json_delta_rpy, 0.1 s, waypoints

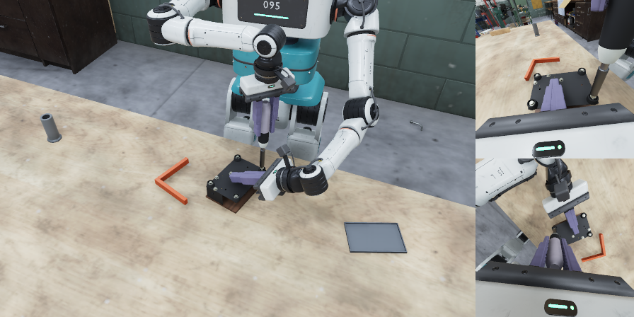R 423 57 214, -1 -1 -100, 62 -78 1, 30. L 483 -8 67, -24 -86 -45, -96 27 -1, 0. Base. Camera 1271 244 918, -70 -22 -68, -29 96 -1

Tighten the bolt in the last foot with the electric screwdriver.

{"right": {"position": {"x": 0.4, "y": -0.3, "z": 0.2}, "rotation": {"roll": 0.5, "pitch": -0.2, "yaw": -0.5}, "grip": 0.00}, "left": {"position": {"x": -1.4, "y": 1.6, "z": -8.8}, "rotation": {"roll": 1.3, "pitch": 0.2, "yaw": 0.0}}}
